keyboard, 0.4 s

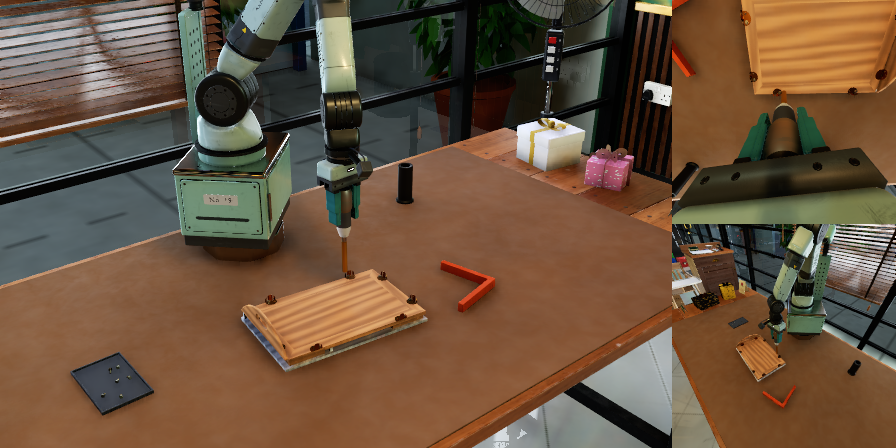R 1 695 1429, 1 100 0, -77 0 -64, 37. Camera 875, -1 45 89, 100 2 0

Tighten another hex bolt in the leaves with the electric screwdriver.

> a1 f10 w1 q1 x37
